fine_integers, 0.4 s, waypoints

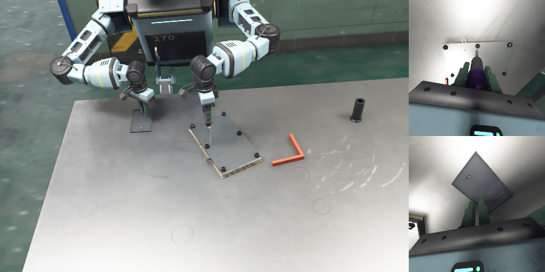R 348 -154 65, 0 1 -100, -57 -82 -1, 9. L 564 125 216, 0 0 -100, -99 -17 0, 34. Base. Camera 1749 168 1287, -70 -4 -71, 2 100 -8
34801,-15442,6515,-29929,9301,-32,923,56392,12513,21648,23976,-20273,19,3420,0,0,0

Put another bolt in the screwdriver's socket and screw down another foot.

30053,-15425,3742,-29941,9662,-11,961,56364,12488,21731,23974,-20270,13,29,-1,-4,0
